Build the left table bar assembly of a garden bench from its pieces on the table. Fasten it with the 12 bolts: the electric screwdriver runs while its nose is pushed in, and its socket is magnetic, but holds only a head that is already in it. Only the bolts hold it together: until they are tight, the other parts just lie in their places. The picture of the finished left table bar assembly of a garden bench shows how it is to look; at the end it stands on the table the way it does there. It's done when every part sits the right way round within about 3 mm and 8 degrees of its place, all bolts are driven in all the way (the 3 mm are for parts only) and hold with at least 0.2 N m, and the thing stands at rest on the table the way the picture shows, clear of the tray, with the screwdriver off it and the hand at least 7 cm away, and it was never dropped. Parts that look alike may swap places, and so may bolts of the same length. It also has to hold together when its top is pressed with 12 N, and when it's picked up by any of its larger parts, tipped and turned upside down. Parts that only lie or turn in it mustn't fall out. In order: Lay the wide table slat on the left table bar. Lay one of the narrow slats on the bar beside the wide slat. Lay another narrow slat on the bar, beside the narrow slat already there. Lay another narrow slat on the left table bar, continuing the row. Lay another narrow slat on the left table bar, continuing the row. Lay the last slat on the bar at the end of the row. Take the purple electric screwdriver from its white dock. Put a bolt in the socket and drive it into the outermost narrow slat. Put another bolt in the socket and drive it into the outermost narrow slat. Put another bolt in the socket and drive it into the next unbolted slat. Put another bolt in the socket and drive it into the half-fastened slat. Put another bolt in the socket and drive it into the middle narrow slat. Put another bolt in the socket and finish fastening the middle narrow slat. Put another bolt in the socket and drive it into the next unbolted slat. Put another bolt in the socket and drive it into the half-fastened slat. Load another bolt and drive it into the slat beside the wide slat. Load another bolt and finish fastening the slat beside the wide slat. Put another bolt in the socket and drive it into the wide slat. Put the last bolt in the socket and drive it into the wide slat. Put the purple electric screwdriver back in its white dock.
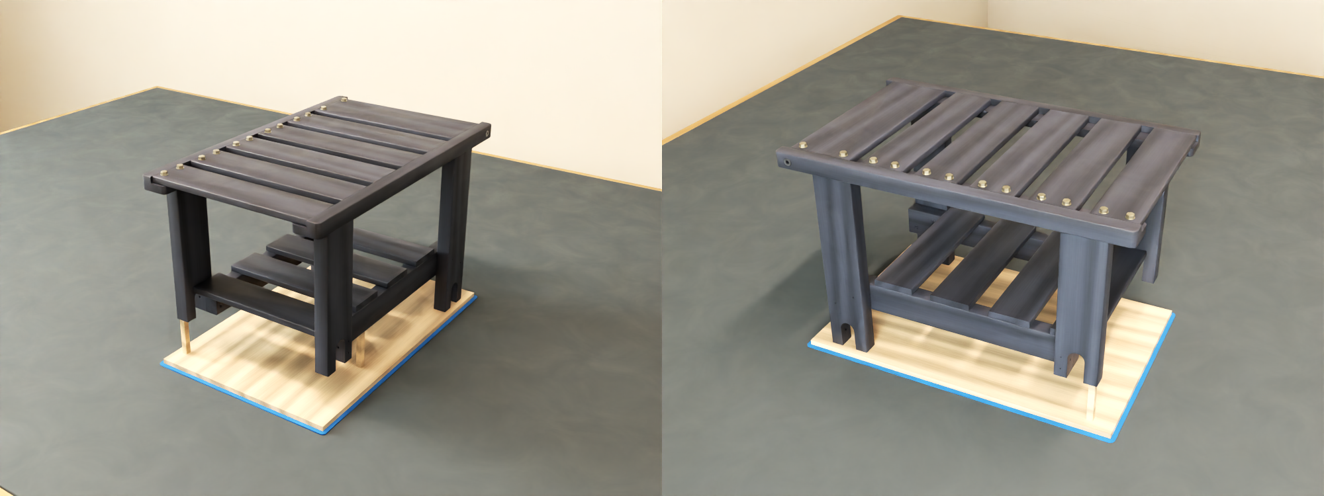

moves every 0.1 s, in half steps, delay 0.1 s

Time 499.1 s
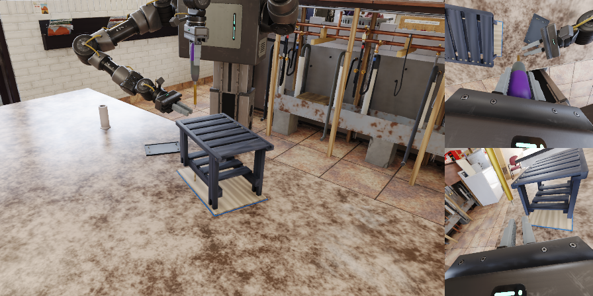C526 R473615558581535452445515418013e363562609 L479563554496600499459500591033e536471531

R474564516566518547506e521418410 L532464462
R476562512564522549514e543418390 L553460438
R476560510560526551500e567424381 L567458421
R476556510558530553500 L573460415
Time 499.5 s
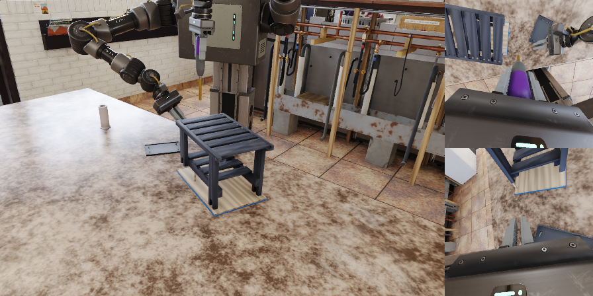C526 R468626561561570464430527434016e366551596 L486556545496600499459500591033e545468530

R474558512555532555487 L575470415
R472558512551534556500e645450375 L577482419
R474560512545536556500 L577490413e580510497
R478560512537536554500 L577500411
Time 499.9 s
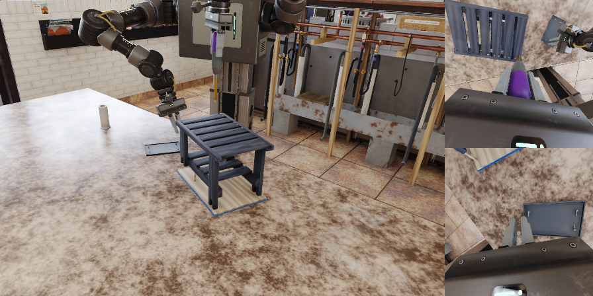C526 R462639563521597488408516464009e394538567 L502551526496600499459499591033e567468527

R484552510528526542500 L575510411
R492538508518516526500 L575516413
R498522506508506512500 L571528417
L565534423e542528488
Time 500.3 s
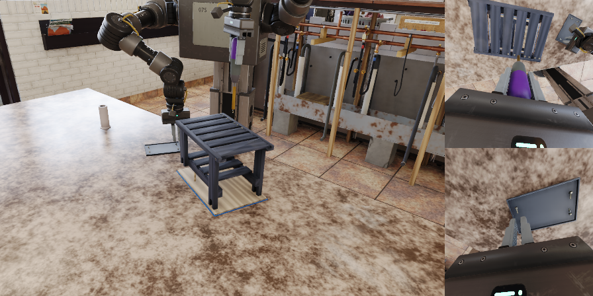C526 R460647564500600500402500478009e410540559 L517555508496600499459499591033e579473525

L545538444
L524534468
L508524490
L500512498
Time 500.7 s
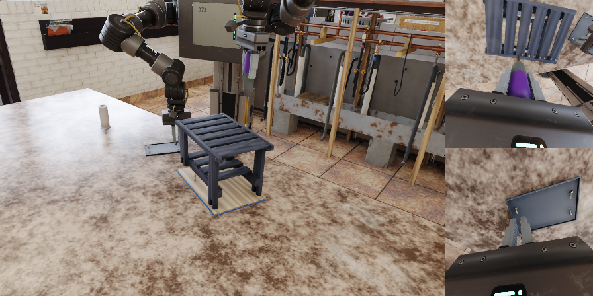C526 R460647564500600500403500477009e411540559 L524562499496600499459500591033e583478523

L498502502
L498500502
L500500502
L500500500
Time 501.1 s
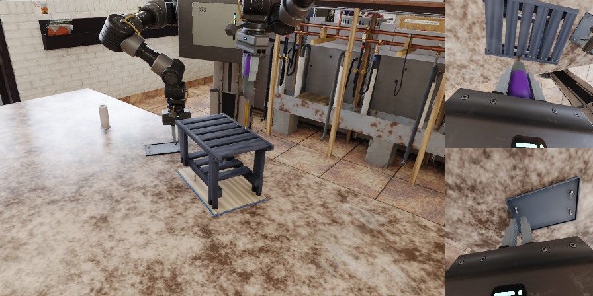C526 R460647565500600500403500477009e411540559 L523563499496600498459500591033e583479522

L500500500
hold
L498500502
L498500500
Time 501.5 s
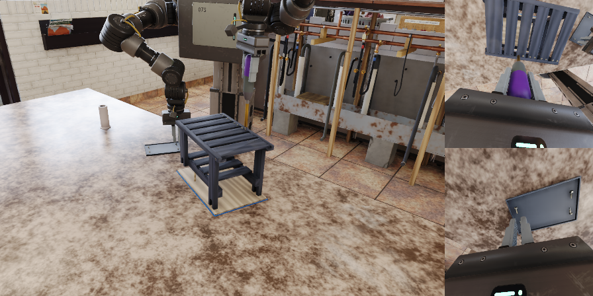C526 R460647564500600500403500477009e411540559 L523563499496600499459500591033e583479522

L498502500
L500504500
L500506502
L500504502
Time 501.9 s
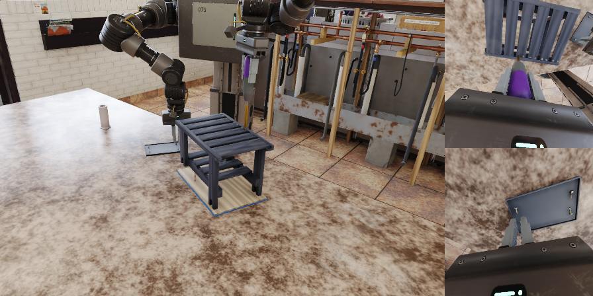C526 R460647564500600500403500477009e411540559 L523565499496600499459500591033e582480522

L500502500
L500500500
hold
hold
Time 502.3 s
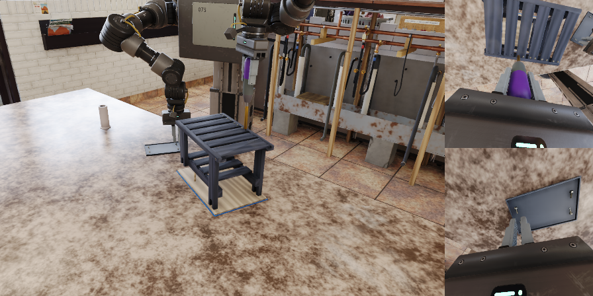C526 R460647565500600500403500477009e411540559 L523565499496600499459500591033e582480522

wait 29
R500502500500500498500 L500500502
R502510496504500490500 L500502502
R502516492506500480500 L500506502
R500520490506502476500 L500508502
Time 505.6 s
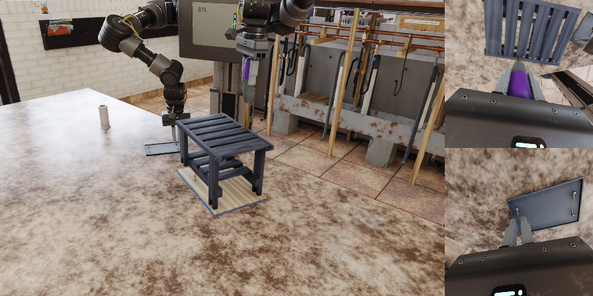C526 R460649564506600502403507478009e406542561 L523566499496600498459500591033e582480521

R500518492504500478500 L500512500
R502516494502500486500 L500512500
R502512498
R502508498 L500510500
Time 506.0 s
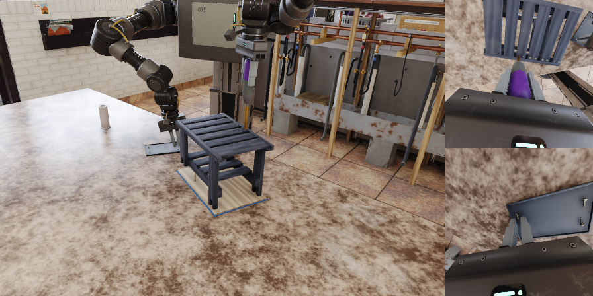C526 R460652563516599504404517478009e400545565 L523566499497600498459500591033e582481521

R500506498
R500506498
R496506500
R496504500500500502500
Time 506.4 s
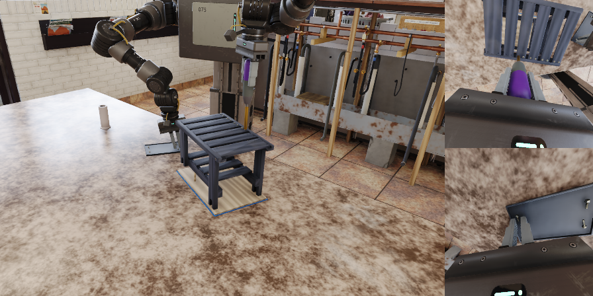C526 R460653563517599504404517478009e400547565 L523567499497600498459500591033e582481521

R494502498500500504500
R494502498498500508500
R494502498498500510500
R496502498496500514500 L500508500
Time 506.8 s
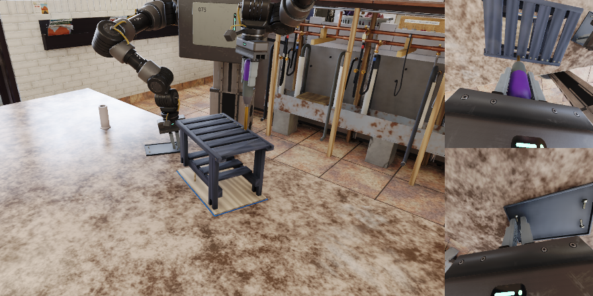C526 R459653563513599503403514478009e401547565 L523567499497600498459500591033e582481521

R498504498496500518500e536508486
R500504498496500518500
R502504498498500514500e530516492
R502504498498500508500
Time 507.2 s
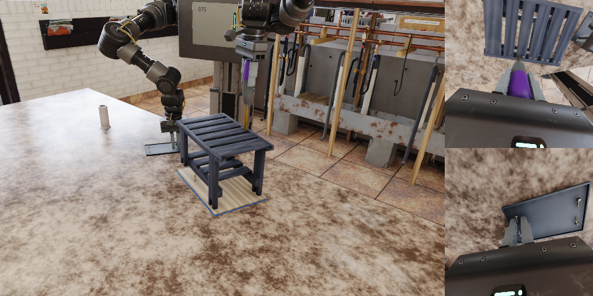C526 R459654562501600501403501478010e409548562 L523567499497600498459500591033e582481521

hold
hold
R500502500500500498491
hold
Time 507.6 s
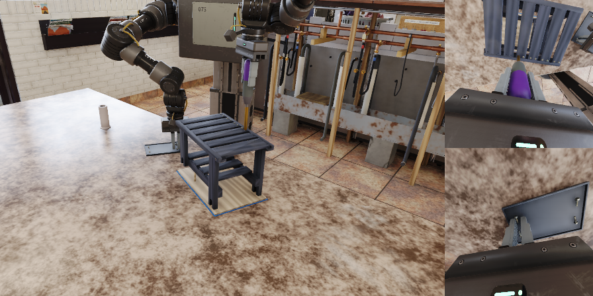C526 R459654562500600500403500478009e409548562 L523567499497600498459501591033e582481521

hold
hold
hold
hold
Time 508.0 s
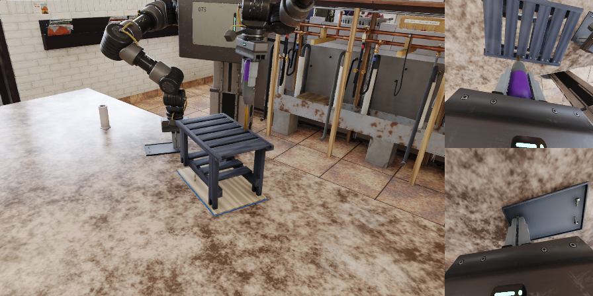C526 R459654562500600500403500478002e409548562 L523567499497600498459500591033e582481521

hold
hold
hold
hold
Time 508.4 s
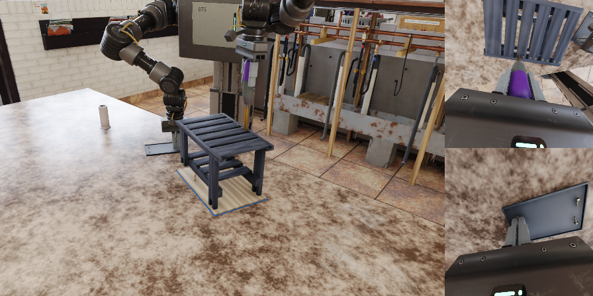C526 R459654562500600500403500478002e409548562 L523567499496600498459500591033e582481521

hold
hold
hold
hold
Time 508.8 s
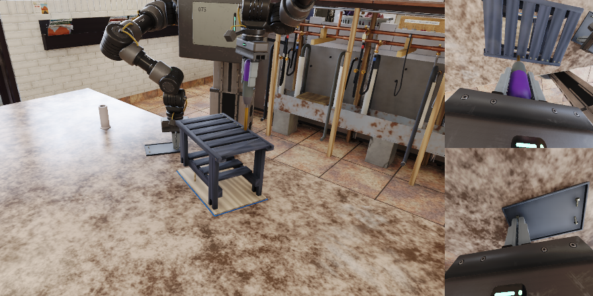C526 R459654562500600500403500478002e409548562 L523567499496600498459500591033e582481521

hold
hold
hold
hold
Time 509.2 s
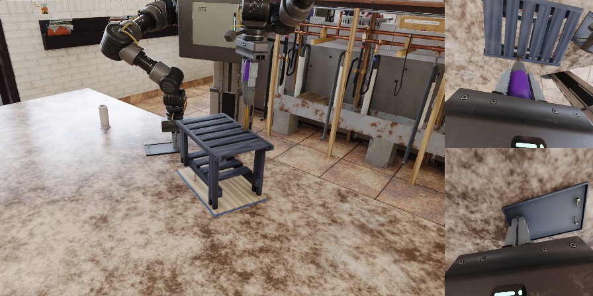C526 R459654562500600500403500478002e409548562 L523567499496600498459500591033e582481521

R502496498500498498500 L500506500
R502484498498496494500 L500508500
R506464496490490484500
R512446496478480468500 L500508500
